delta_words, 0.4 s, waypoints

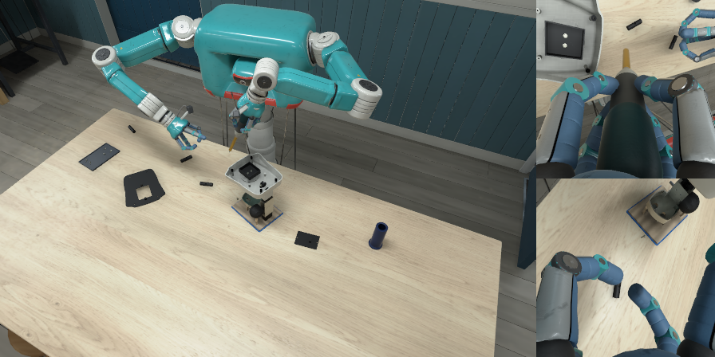R -272 889 989, 71 66 -22, -52 28 -81, 12, tips 0 -12 111, 96 0 109, 0 13 112, -95 0 109. L -92 726 898, -37 92 12, -91 -34 -24, 22, tips 0 20 122, 17 0 122, 0 -16 123, -18 0 123. Base. Camera 1079, -1 74 67, 100 1 0

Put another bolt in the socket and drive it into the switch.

R left 33 up 19 away 18 tipaway 31 cw 31 tipright 1 open 1t500500500i500500500m500500500r500500500 L right 54 up 14 near 71 tipnear 13 cw 38 tipright 14 close 15t502477486i469501479m509533475r528501482 B500500500
